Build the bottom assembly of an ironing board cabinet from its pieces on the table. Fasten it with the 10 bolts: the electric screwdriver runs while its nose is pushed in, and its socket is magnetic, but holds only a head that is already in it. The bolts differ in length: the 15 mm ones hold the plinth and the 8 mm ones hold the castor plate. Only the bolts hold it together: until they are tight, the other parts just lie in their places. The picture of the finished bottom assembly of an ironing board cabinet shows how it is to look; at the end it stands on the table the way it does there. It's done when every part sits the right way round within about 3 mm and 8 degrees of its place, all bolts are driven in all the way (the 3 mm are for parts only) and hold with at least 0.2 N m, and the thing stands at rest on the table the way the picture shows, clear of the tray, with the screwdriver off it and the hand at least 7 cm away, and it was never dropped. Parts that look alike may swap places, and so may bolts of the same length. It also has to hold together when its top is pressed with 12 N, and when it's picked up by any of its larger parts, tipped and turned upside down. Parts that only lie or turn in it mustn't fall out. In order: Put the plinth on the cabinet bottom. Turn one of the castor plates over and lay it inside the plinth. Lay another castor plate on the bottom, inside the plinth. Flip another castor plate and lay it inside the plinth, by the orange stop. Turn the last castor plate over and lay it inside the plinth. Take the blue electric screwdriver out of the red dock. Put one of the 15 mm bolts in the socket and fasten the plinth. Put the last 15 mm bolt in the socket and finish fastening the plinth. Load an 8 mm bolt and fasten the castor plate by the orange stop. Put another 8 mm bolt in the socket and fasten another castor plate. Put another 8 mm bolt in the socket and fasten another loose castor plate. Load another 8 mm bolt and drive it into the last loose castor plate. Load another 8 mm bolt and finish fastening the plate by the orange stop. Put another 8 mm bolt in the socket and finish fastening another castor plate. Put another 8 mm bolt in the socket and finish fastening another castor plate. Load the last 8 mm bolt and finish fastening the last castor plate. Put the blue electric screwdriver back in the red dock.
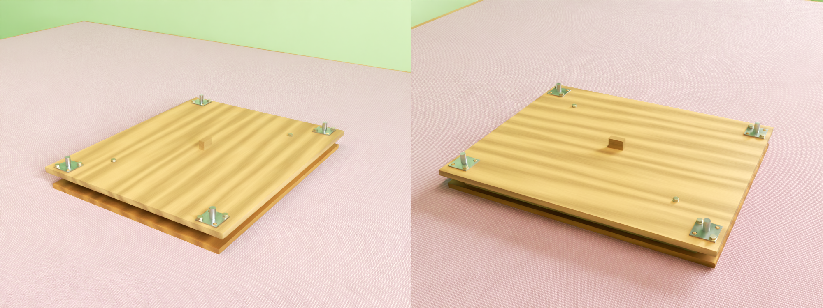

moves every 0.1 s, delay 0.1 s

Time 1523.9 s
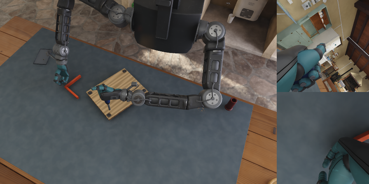C557 R369775442471531409524594525003t517534606i518560608m507544574r490540566e404670534 L445717405430492571571508570000t555400578i522467563m505470562r489471561e585727387

R489505516494528485500
R488505515493528485500
R488504515492528485500
R489502515492528485500
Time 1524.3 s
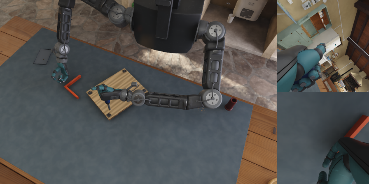C557 R364777449444533424550587501003t517534606i518561608m507544574r490540566e405670535 L445717405430492571571507570000t555400578i522467563m505470562r489471561e586727387

R490502515492528486500
R490503515492528486500
R489503515491528486500
R488503515491528487500
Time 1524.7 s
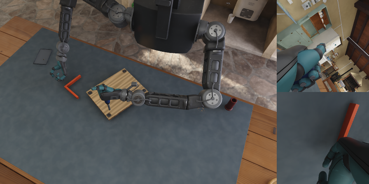C557 R359779456425539447561573468003t517534606i518561608m507544574r490540566e407671538 L445717405430492571571508570000t555400578i522467563m505470562r489471561e586727387

R488503515491529487500
R488503516490529488500
R488502516490529488500
R488502516490528489500
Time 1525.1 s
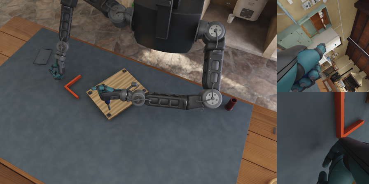C557 R354780464417549474553555435003t517534606i518561608m507544574r490540566e408672540 L445717405430492571571508570000t555400578i522467563m505470562r489471561e586727387

R487502516489528489500
R487502516489529489500
R488503516489529490500e501501501
R488503516488529491500
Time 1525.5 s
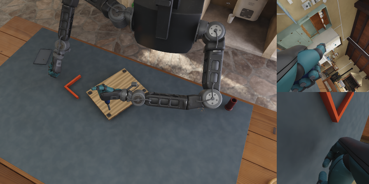C557 R349782472421561500528536411003t517534606i518561608m507544574r490540566e409673542 L445717405431492571571507570000t555400578i522467563m505470562r489471561e586727387

R487503516488529491500
R487502517488529491500
R487503516488529492500
R487502517488529493500
